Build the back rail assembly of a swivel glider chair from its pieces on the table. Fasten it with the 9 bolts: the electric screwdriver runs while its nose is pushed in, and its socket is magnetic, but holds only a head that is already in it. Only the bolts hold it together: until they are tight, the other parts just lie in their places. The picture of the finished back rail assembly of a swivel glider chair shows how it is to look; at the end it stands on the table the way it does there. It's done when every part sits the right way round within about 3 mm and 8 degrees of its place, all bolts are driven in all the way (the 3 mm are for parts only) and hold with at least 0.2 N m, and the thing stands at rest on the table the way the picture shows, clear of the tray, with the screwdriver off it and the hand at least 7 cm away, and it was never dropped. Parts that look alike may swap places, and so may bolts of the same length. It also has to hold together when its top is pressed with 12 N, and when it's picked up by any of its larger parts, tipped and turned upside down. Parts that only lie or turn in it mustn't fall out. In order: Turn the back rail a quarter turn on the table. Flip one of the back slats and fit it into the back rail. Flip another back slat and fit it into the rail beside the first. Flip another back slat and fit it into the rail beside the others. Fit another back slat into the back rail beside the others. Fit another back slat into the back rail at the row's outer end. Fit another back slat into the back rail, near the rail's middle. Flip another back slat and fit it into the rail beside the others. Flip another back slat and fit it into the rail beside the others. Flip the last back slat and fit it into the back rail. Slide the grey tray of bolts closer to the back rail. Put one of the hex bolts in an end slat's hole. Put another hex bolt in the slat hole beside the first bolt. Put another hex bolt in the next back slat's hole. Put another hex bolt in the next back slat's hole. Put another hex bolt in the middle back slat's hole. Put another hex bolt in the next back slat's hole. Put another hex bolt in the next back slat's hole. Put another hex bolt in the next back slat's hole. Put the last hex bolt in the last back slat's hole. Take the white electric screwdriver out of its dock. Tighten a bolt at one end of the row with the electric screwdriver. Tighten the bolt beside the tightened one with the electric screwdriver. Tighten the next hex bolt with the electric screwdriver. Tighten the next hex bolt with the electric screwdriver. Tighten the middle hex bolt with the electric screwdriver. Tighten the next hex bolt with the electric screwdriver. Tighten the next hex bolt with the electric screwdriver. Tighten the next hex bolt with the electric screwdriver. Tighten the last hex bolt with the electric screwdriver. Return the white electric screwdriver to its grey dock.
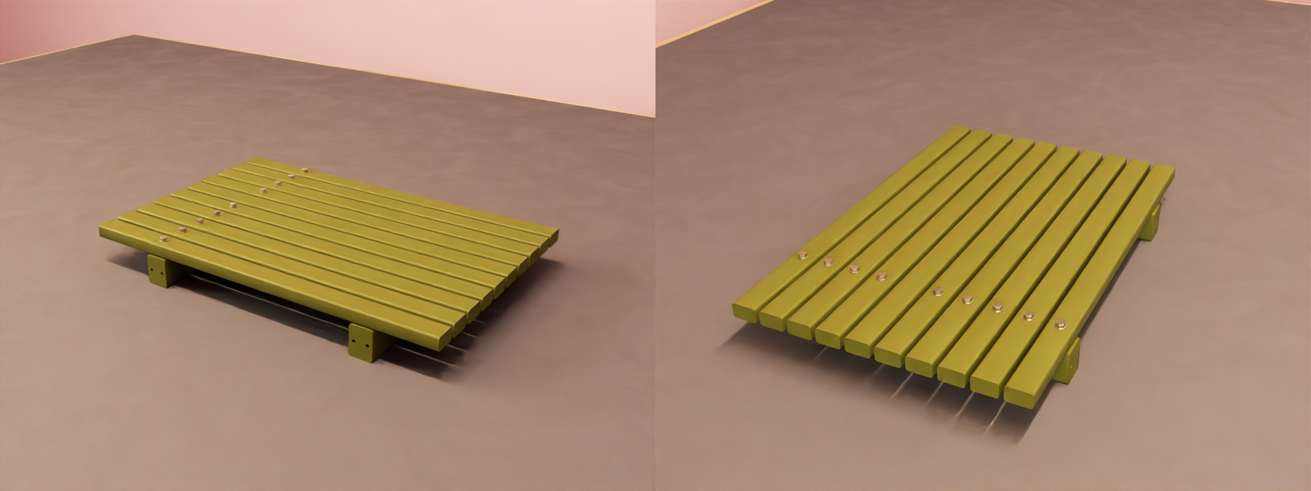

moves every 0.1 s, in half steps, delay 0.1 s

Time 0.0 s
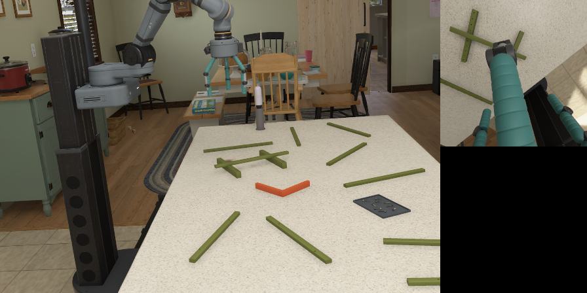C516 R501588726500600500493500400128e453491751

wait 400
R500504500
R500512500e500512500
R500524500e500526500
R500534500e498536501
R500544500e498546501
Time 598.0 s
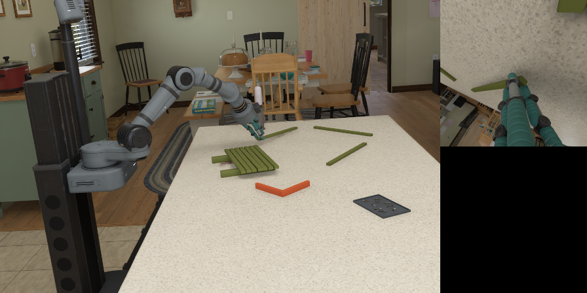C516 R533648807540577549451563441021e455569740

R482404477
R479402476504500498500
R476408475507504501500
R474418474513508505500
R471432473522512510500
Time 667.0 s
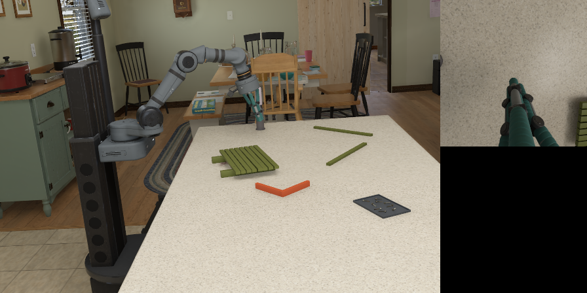C516 R536638830528596500577478440003e459565812

R543506514514532487500
R552506519520540485500
R558506519523546484500
R563506521525546483500
R561506522527546482500
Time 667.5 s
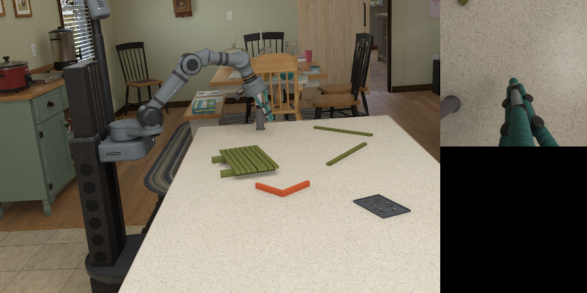C516 R550640835541591504546483413003e464569814

R564506523529544481500
R563506525530544483500
R562506524532544484500
R562506524534542483500
R563504521536540483500
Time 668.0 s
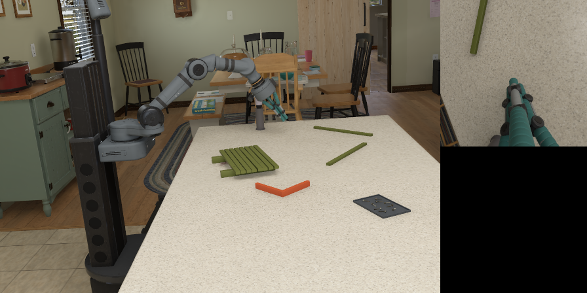C516 R567642841556582508505506400003e470575817

R564504523537540484500
R564506523538538486500e523540508
R561508522539538485500
R561506520541536485500
R561504520542534486500
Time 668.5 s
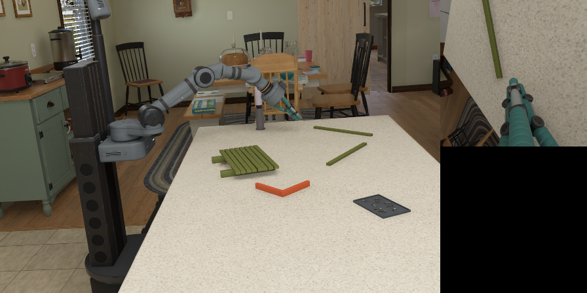C516 R584644847570570513473542413003e477586819

R561506520542534486500
R561508522544534486500
R565508525545530488500
R566508522545528489500
R566508522547528489500
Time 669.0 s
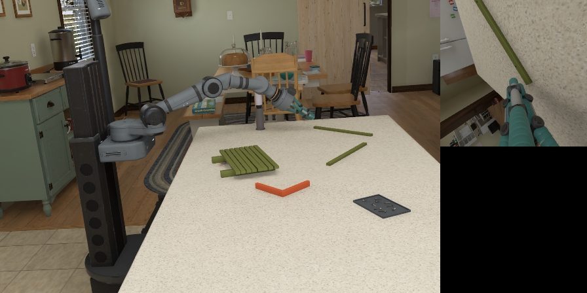C516 R601646852580557516458575449003e485599824

R562506519547528487500
R555504516543524488500
R546504515537518491500
R533502512525512494500
R521500508516508496500
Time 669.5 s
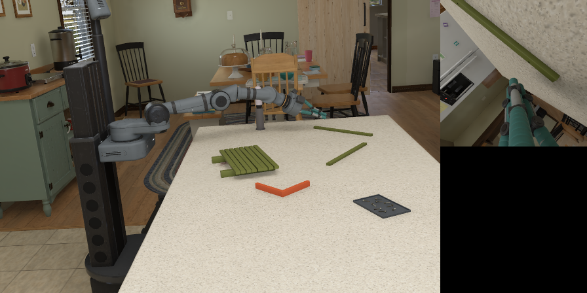C516 R614648857588544519457590487003e491615831

R510498504507504497500
hold
hold
R500500500
hold
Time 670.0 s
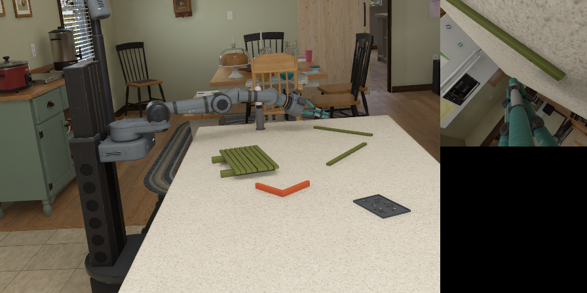C516 R615648857589543518458590491003e492617832

hold
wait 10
R500502500
R500506500
R500512500
R501522502
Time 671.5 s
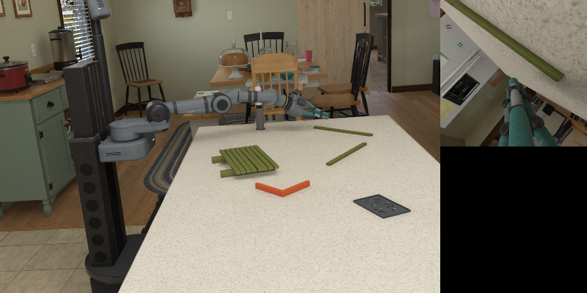C516 R615649857589543518458590491003e492617832

R501528502
R503532501
R503528497
R502522499
R500512500
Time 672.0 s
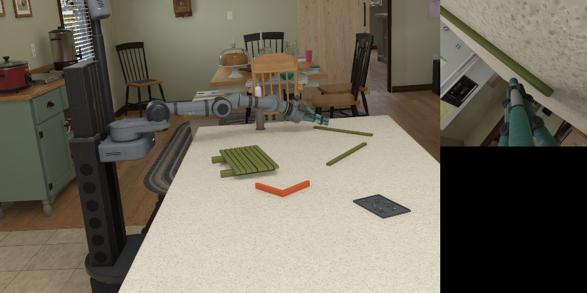C516 R616656857589543519458590491003e492623834

hold
hold
hold
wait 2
R500502500e500494500
R500506500
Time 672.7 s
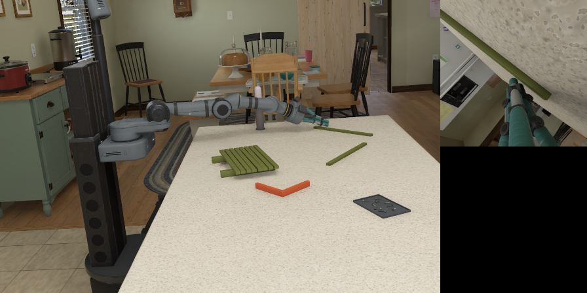C516 R616657857589543518458590491003e492623833

R500510500e500494500
R500508500
R500508500
R500510500
R500500500
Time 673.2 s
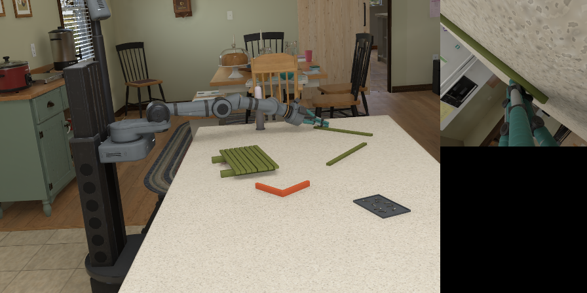C516 R616659857589542518459591491003e492623834

hold
hold
hold
hold
hold
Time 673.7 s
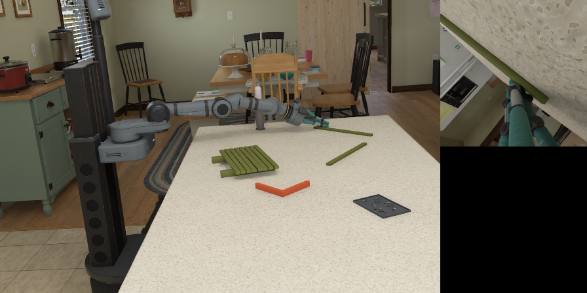C516 R616659857589543518458590491003e492623834

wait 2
R499500498
R495500487
R490500476
R484500463
R482502462
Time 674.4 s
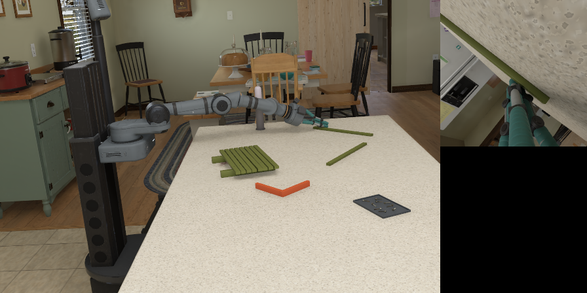C516 R614658853589542518459591491003e491615828

R480502458
R479504455
R478506453
R478506453
R478506448
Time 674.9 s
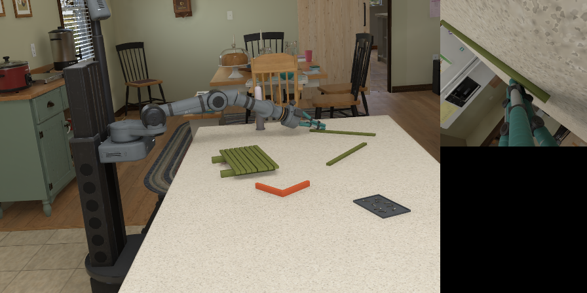C516 R608658842589542518459591491003e487611817

R480506448
R478506448
R476506449
R474506448
R474504450
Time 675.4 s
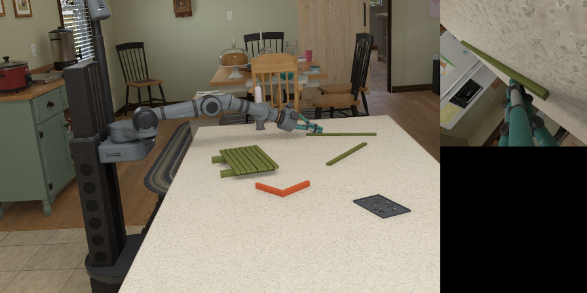C516 R602658828589542518459591491003e479615804

R484504468
hold
hold
R500502500
hold
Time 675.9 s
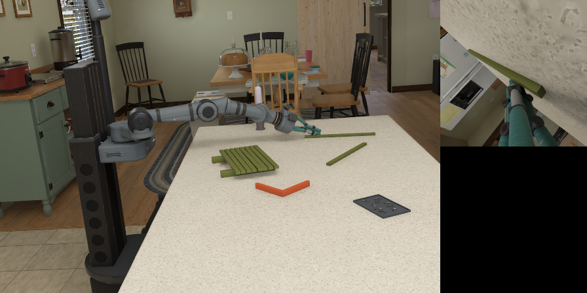C516 R600658824589543518458590491003e477618801

hold
hold
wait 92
R500498500
R500488500
R500474500
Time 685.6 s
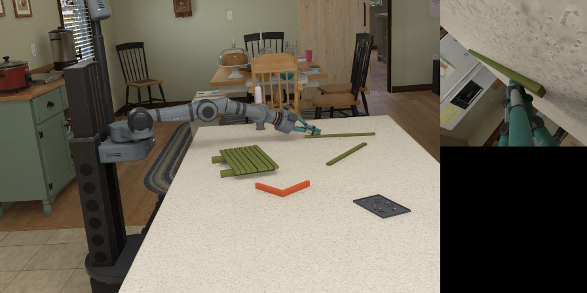C516 R600658824589543518458590491003e477617801

R496462500501502506500
R488456497501506513533e503412512
R475456498501512523500e503392523
R465464493500518535500
R460470487498526540500
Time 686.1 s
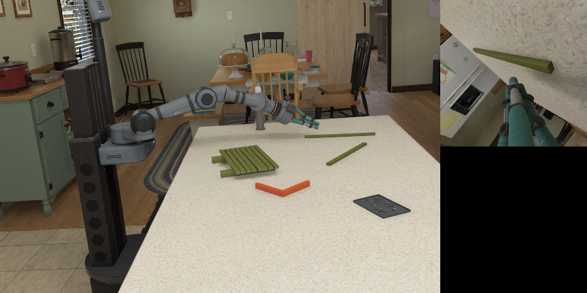C516 R596647824584553514447585494015e477595805

R456488484496530543500
R460490487497530538500
R466492491496526532500
R475494493494518522500
R483498496495512513500
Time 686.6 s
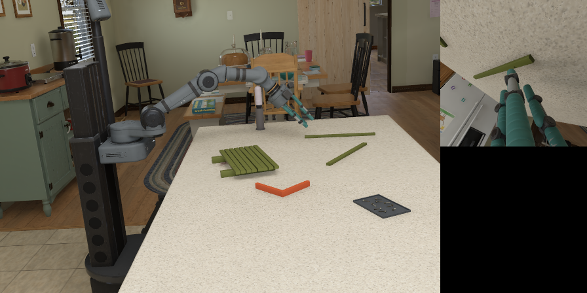C516 R586643820563578495423563509036e481587816

hold
R498500501499502503500
hold
hold
R500500500
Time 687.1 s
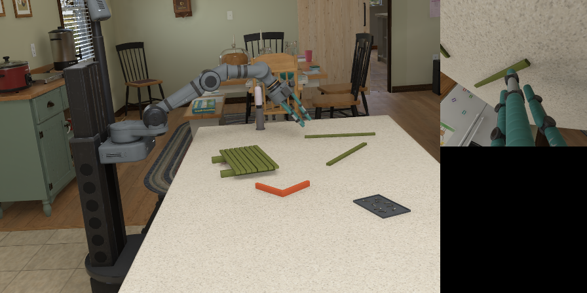C516 R584643820559580492420560511036e482588818

hold
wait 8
R500500500500500500493
R502504499
R504510500
R507520501
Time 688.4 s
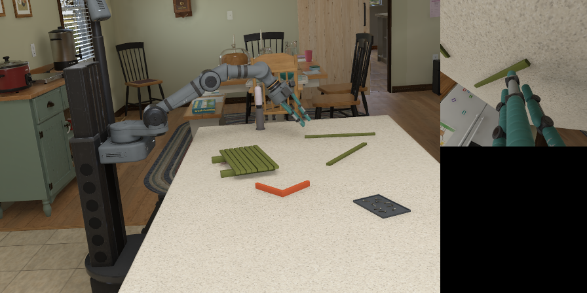C516 R585644820559580491420560511029e483588818

R511530500
R513538499500502500500
R514540498
R513534499
R507526501
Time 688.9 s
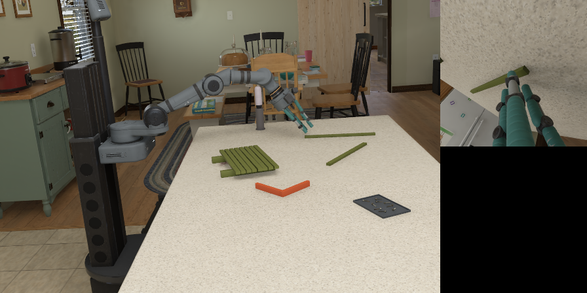C516 R588653820559580491420559511029e486595818

R503518501
R500510500
R500506500
hold
hold
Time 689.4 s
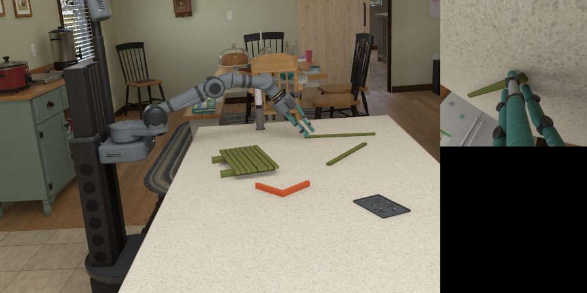C516 R588657820559580491420560511029e486596818

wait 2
R500502500
R500506500
R500508500
R499508498
R500500500
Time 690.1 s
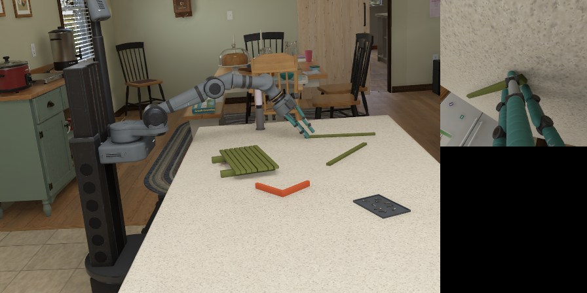C516 R588657820559580491421560511029e486596818

hold
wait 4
R499500498500500500496
R499502498
R499504498500500500471
hold
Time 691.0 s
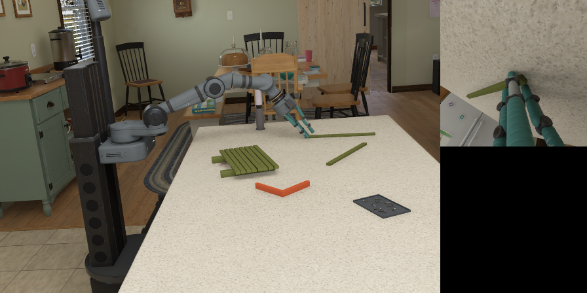C516 R588657820559580491421560511023e486596818

R498504501
hold
hold
hold
hold
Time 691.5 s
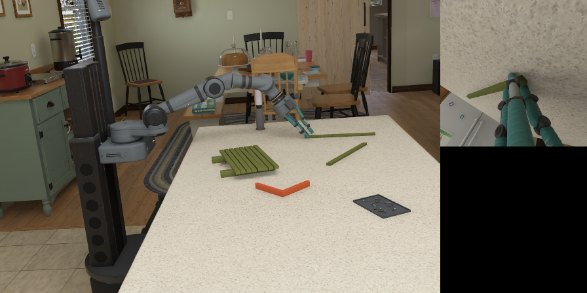C516 R588658820559580491421560511021e486596818

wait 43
R498498501
R498486501500500500500
R496468502499500498500
R493444503500500496500
R490424502499500494500
R490408502499500494500
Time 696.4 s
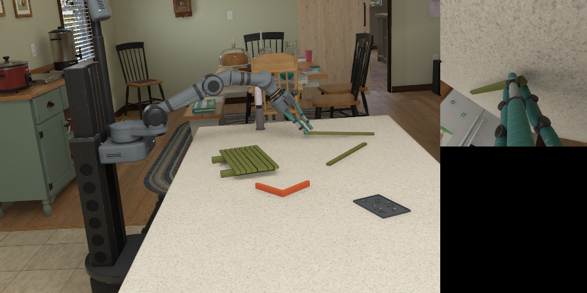C516 R587649820561579491422561511021e483589818

R487400505498500494500
R485398506497500493500
R483404505493498494500
R478416500486492493500
R474430500477488492500
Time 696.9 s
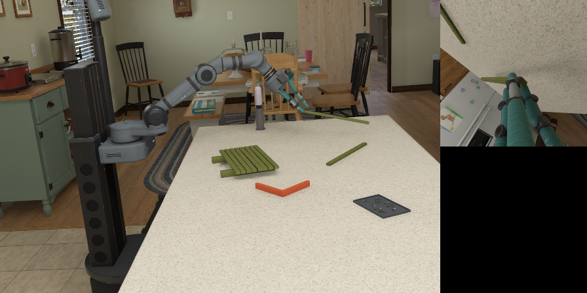C516 R583623821565575489425566507021e476577820

R467442494466482493500
R465454493458478494500
R464466491453478496500
R461470490450478500500
R461470490448480500500
